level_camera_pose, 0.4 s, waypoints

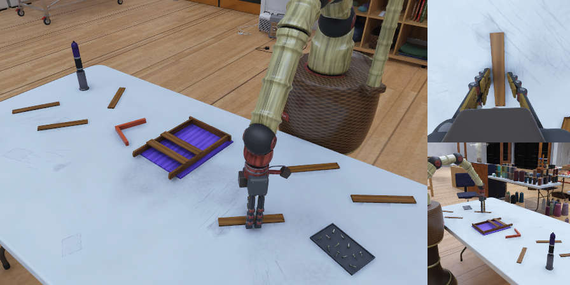R 115 806 765, -1 100 0, -9 0 100, 44. Base. Camera 828, 0 58 82, 100 0 0
R529702441499600500491500600044 B500500500

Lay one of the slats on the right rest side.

R529702441499600499491501600028
